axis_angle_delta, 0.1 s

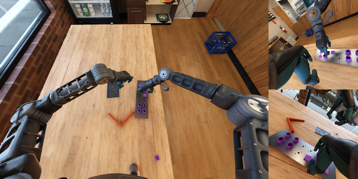R 501 -42 41, -13 -1 -99, -9 100 0, 19, tips 17 23 107, 17 71 108, 6 43 74, -10 40 66. L 500 99 142, 0 0 -100, -71 71 0, 18, tips 17 -23 107, 17 -71 107, 7 -43 74, -10 -40 66. Base. Head 7 65. Camera 220 7 684, 42 5 -91, 12 -99 0

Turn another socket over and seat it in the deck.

right position: 0.0 -0.1 0.9; gripper: 1.9; thumb: 0.0 0.1 0.0; index: 0.0 -0.1 0.0; middle: 0.0 0.0 0.0; ring: 0.0 0.0 0.0
left gripper: 1.9; thumb: 0.0 0.0 0.0; middle: 0.0 -0.1 -0.1; ring: 0.0 0.0 0.0
base: 0.0 0.0 0.0
